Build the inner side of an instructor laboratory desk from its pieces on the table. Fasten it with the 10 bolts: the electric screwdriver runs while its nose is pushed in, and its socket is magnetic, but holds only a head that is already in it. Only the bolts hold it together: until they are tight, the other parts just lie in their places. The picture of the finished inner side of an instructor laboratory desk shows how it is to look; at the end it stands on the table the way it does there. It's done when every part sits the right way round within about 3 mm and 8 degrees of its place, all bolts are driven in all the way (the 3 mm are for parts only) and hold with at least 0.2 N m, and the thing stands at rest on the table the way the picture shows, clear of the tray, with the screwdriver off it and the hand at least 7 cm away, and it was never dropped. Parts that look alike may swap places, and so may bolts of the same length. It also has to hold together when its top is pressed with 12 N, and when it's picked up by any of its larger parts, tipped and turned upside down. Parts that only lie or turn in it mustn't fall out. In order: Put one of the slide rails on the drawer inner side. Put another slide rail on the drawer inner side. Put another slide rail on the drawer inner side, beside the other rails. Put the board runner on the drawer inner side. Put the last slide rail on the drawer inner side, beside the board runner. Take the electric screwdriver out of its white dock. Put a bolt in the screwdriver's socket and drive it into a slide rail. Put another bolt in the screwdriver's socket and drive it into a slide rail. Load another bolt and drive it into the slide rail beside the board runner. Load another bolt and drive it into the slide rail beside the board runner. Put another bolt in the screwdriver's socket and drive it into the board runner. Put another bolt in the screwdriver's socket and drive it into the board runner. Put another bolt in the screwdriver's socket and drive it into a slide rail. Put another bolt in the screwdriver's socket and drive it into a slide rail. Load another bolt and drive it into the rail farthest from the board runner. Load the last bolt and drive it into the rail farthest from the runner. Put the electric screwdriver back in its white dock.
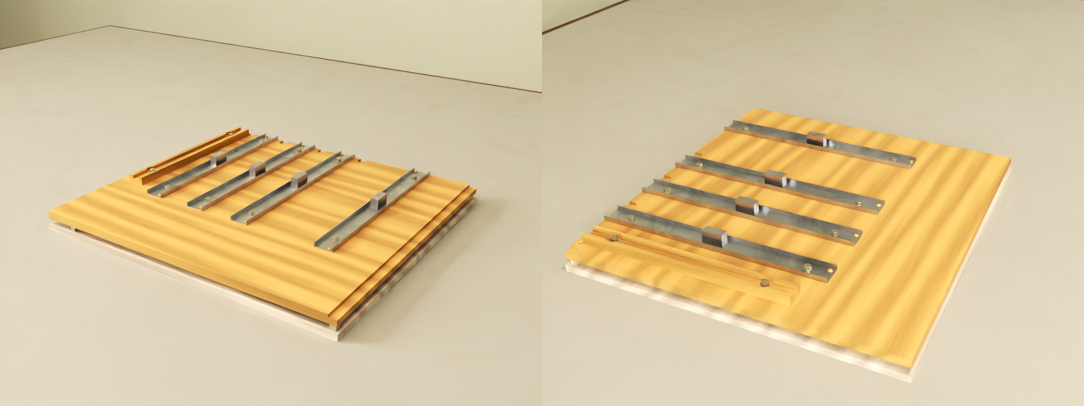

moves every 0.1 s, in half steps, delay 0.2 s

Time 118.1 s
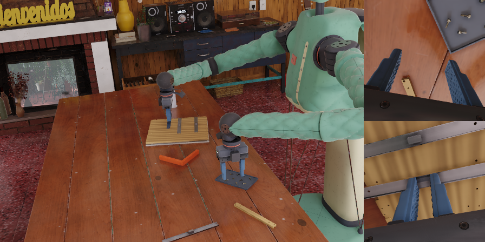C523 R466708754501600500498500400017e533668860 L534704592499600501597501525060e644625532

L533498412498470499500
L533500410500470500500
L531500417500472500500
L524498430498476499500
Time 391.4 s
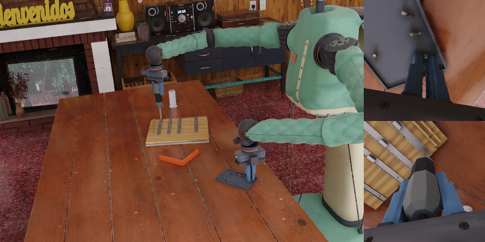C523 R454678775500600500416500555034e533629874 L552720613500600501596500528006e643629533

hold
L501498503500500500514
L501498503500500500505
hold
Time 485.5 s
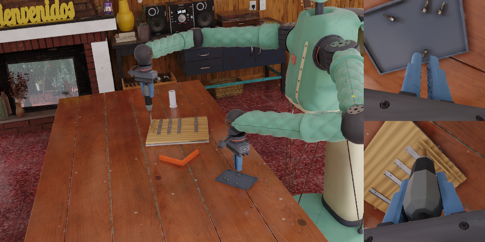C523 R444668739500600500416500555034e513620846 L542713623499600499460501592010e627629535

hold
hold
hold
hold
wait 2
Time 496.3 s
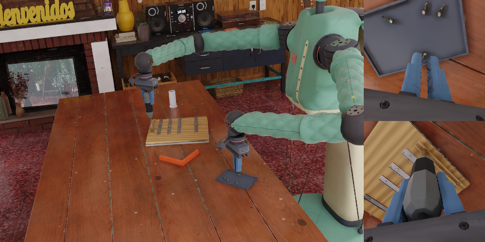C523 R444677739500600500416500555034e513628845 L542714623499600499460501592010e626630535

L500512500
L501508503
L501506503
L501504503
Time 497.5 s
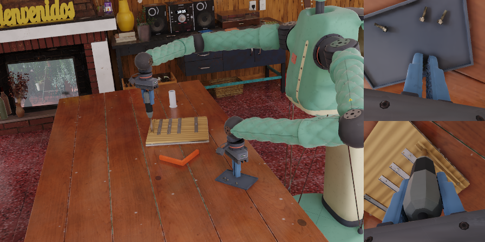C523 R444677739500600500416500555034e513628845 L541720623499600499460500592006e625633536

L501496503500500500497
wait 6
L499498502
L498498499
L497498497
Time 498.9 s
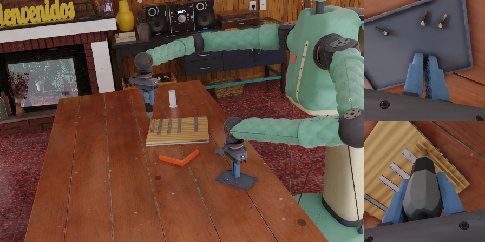C523 R444677739500600500416500555034e513628845 L540720622499600499460500592006e625633536

hold
L500498500500500500505
hold
L501498503
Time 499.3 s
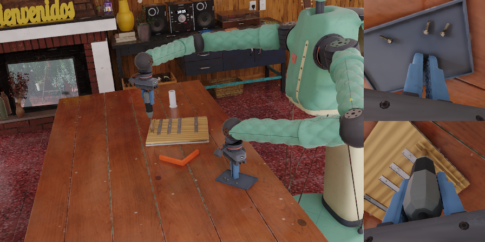C523 R444677739500600500416500555034e513628845 L539720620499600499460500592006e626632536

hold
hold
hold
L503496503
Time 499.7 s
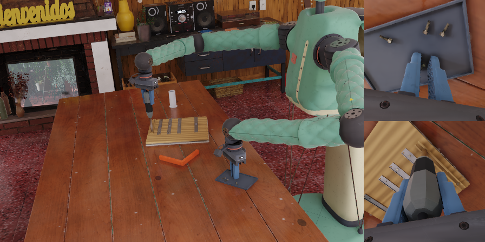C523 R444677739500600500416500555034e513628845 L539720620499600499460500592011e626632536

L507498505
L509498505
L511498506
L513498506
L514500507
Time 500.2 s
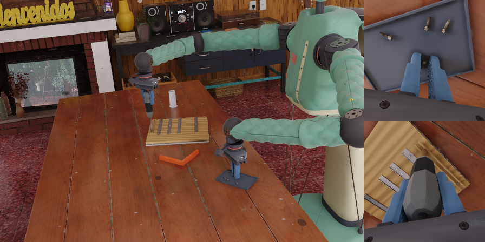C523 R444677739500600500416500555034e513628845 L540720621499600499460500592011e626632536

L513500506
L511500506
hold
hold
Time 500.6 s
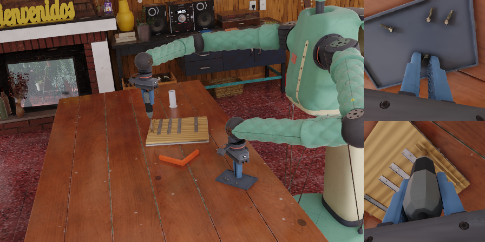C523 R444677739500600500416500555034e513628845 L542720622499600499460500592011e627632536

L503500503500500500489
hold
hold
hold
hold
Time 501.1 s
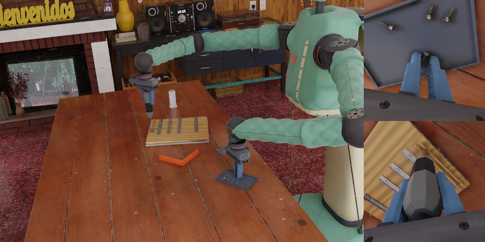C523 R444677739500600500416500555034e513628845 L542720622499600499461501592004e628633535

hold
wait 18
R501504503 L501498503
R503498503 L501494503
R504488501 L501486503
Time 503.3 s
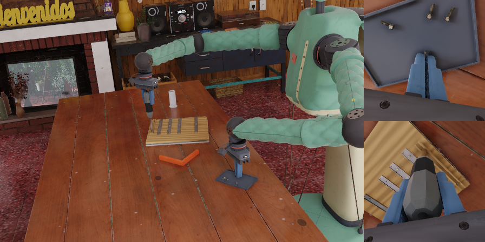C523 R444677739500600500416500555034e513628845 L542720622499600499460500592002e628633535

R504476501 L501476503e489490501
R502468501e493490489 L501466503502502501500
R503462503 L502458507504508499500
R506464500 L501456515512518502500
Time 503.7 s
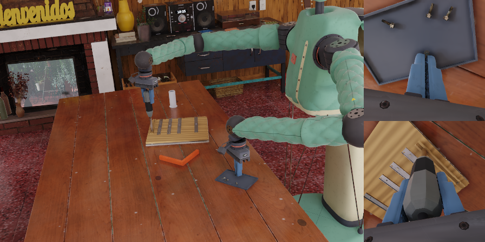C523 R444675739500600500416500555034e513627845 L542718622499600499460500592002e628631535

R510472497 L500460525526534505500
R519474488 L498462535537550511500
R534476476 L498466544545560518500
R547474463 L500466549550566521500
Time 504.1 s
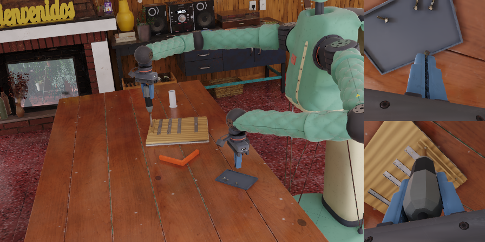C523 R445669738500600500416500555034e513624845 L542710625498599510474490596002e632628534

R557474456 L498466548552566528500
R563474452e486494472 L498468548550562534500
R563476454 L499468546548556538500
R560476455 L499468546547550542500
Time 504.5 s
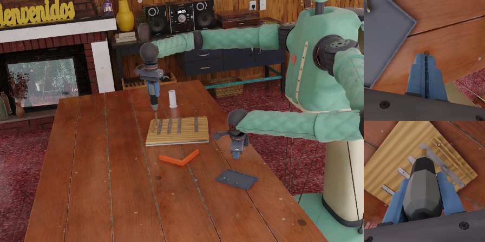C523 R454664731500600500416500555034e512623843 L541703634496589544524458587002e639628533

R563476454 L499468544547548548500e504518501
R563476454 L498468542546542550500
R564474450 L498464542545538554500
R563474452e483490458 L499466540544534556500
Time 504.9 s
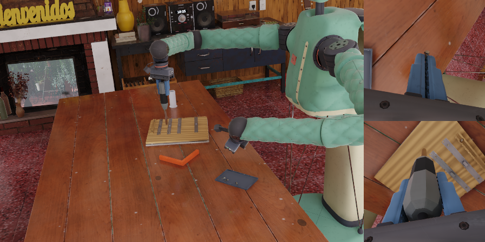C523 R467660720500600500416500555034e509621839 L541697644495567574567448552002e644631532

R566474449 L501466540547530561500e493548508
R568472450e483492452 L500468536544524557500
R575466443 L500468532539518554500e487542513
R579476443e480500440 L502482526529512540500
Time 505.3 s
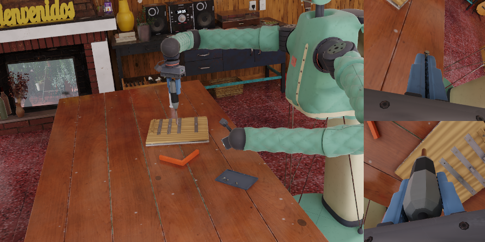C523 R481656709500600500416500555034e507619832 L540690652495537593594471517002e645639533

R576466440 L501482515517506525500
R580474441 L503496510509504511500
R580466439 L502494505
R580470441
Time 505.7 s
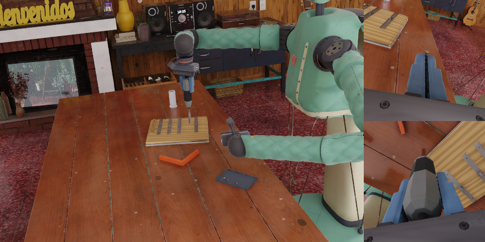C523 R497651696500600500416500555034e503616821 L539685657496515599600498504002e644646535

R580470441
R580470441e489476422
R578472440e494440426
R576472440499500502500e498436425
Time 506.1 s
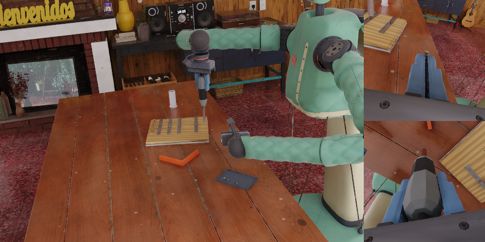C523 R514644682500600500416500555034e500613805 L539685657497513599600500503002e644647535

R576474440
R568476443
R559480446
R547492455 L501498504
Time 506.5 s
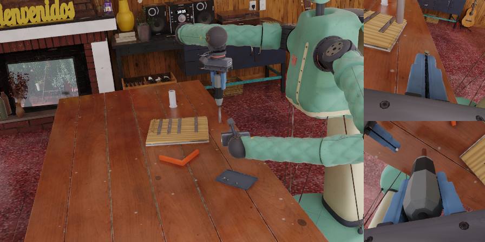C523 R531640669499600500416499555034e499602789 L540685657497514599600500503002e643647535

R533500465
R521502477e501502466
R510500489
R505498498
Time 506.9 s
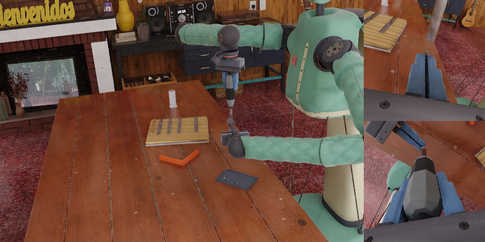C523 R541638658499600500416499555034e500600776 L539685657497514599600500503002e643647535

hold
hold
hold
hold
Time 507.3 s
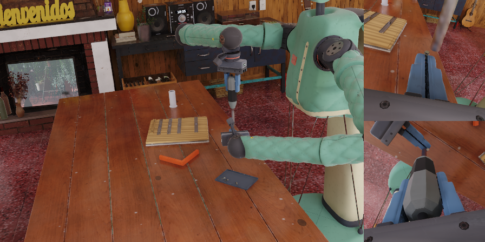C523 R542639656499600500416499555034e500599774 L539685657497514599600500503002e643646535

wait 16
R502496505
R500500506
R495504509
R494506511
R495508509
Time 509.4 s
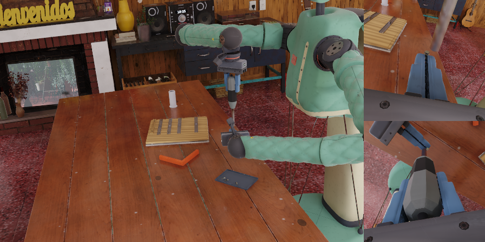C523 R542640657499600500416499555034e500600774 L539685657497514599600500503002e643646535

R498508506 L501496503
R501506503
R501508503
R501506503
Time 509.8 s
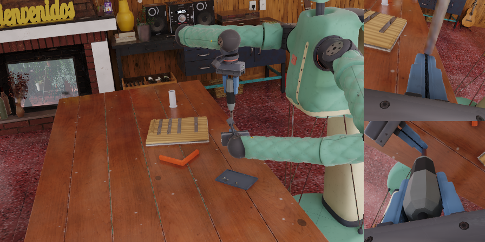C523 R541642658499600500416500555034e499601776 L539685657497514599600500503002e643646535

R501504503
hold
R503496503
hold
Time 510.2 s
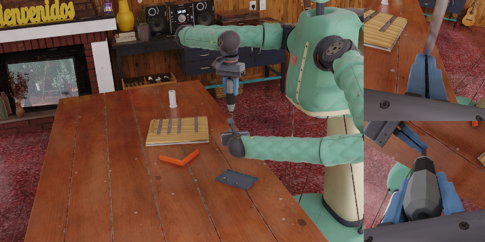C523 R540643658499600500416499555034e499602776 L539685657497514599600500503002e643646535

R501494503
hold
R502494501
hold
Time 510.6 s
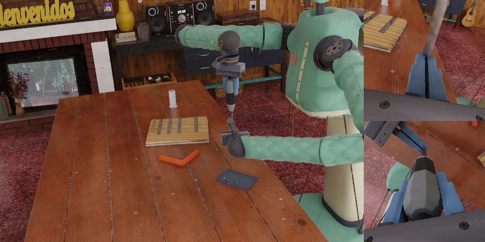C523 R541643658499600500416499555034e499601776 L539685657497514599600500503002e643646535

hold
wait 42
L501498503500500500514
hold
R503494503498500499500
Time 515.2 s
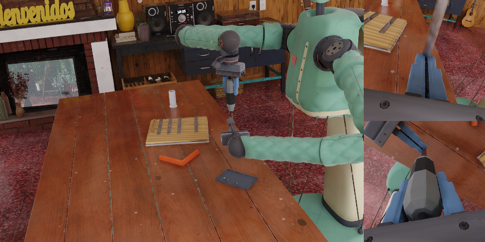C523 R540643658499600501416499555034e499601776 L539685657497514599600500503002e643646535

hold
hold
hold
hold
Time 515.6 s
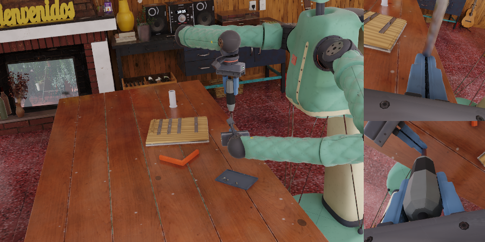C523 R541643658499600500416499555034e499601776 L539685657497513599600500503002e643647535

hold
hold
R501494503 L502496501
R501490503 L503496497
R499484508 L503498484496500501500
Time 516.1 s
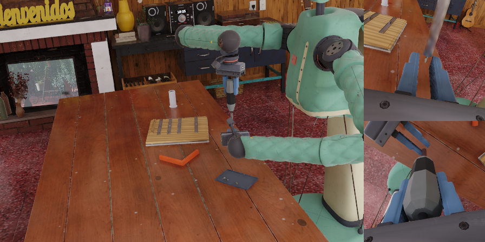C523 R541643658500600500416500555034e499602776 L539685657497513599600500503016e643647535

R497480516 L502502471489500501500
R487484531 L501512456476500502500
R477490549 L501526441458502505500
R467500571 L500542428439504504500
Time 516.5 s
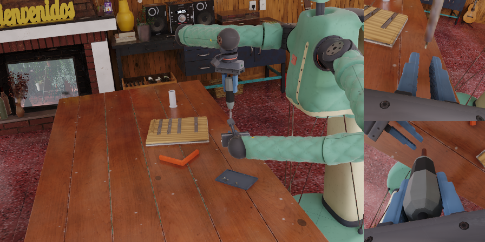C523 R540641660499600500416500555034e499601778 L539686652497519598600500503016e645644534

R460512584e500518585 L500554422427504504497
R457518589 L500560415418504503500
R456516591 L498562408412506503500
R456518591 L497560406410508503500
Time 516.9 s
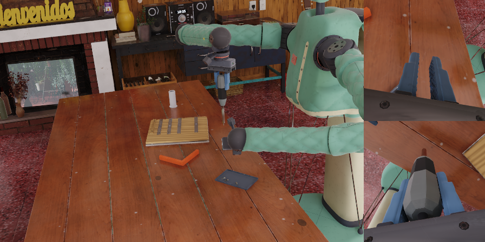C523 R532643675500600500416500555034e499603794 L539696636498561579600504499015e648635533

R456518591 L497554406412508503500
R456516591 L497544416423508501500
R457514589e524516589 L498532434437506499500
R455514586 L500518458458504500500
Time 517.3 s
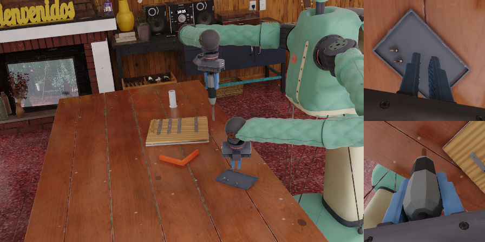C523 R521648695500600500416500555034e502608816 L538709616499596528600503491013e644632533

R453516592 L502510477475502500500
R457516593 L503504492
R456516591
R457516587e538514574
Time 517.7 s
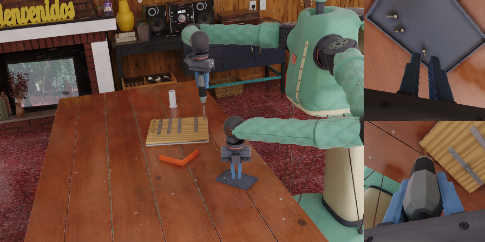C523 R511652714500600500416500555034e508612837 L538713607500600502599500489013e639633533

R457518589
R455518592
R457518589
R455516588
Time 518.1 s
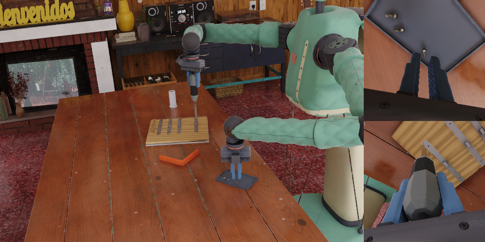C523 R501657733500600500416500555034e518615855 L538713607500600502599500489013e638633534

R455516588e544508557
R455516588
R453516592
R457516587
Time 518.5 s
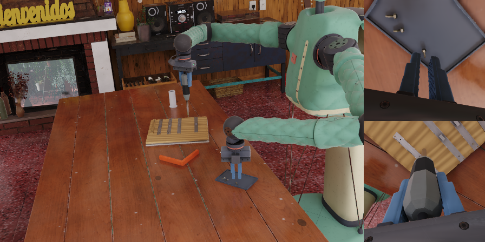C523 R491662752500600500416500555034e528618870 L538713607500600502599500489013e638633534

R460518579
R469518565e525504526
R480514546 Le487500500
R491504525
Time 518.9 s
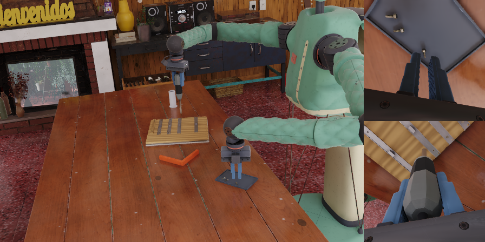C523 R482667770500600500416500555034e539620882 L538713607500600502599500489013e638633534

R497498509
R501502503
hold
hold
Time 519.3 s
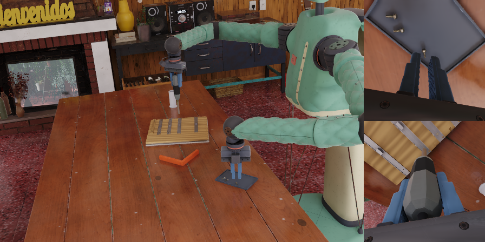C523 R479669775500600500416500555034e542619885 L538713607500600501599500489013e638633533

hold
hold
hold
hold
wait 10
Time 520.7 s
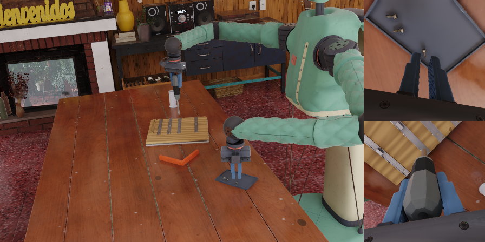C523 R479669775500600500416500555034e542619885 L538713607500600502599500489013e638633533

R504498501
R504500501
R504502501
R504504501
R504508501
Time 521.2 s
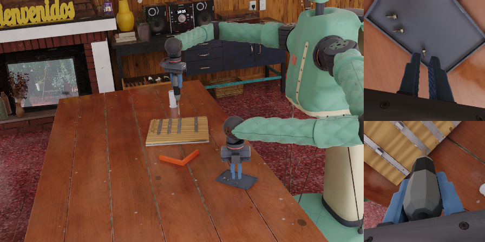C523 R479670775500600500416500555034e542620885 L538713607500600502599500489013e638633533

R504508499
R504506499
R504504501
R504502501
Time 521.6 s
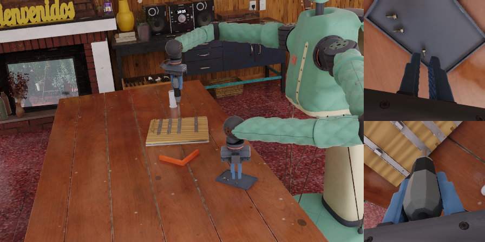C523 R480672775500600500416500555034e542621885 L538713607500600502599500489013e638633533

R504500501
R504500501
R502500501
R502498501
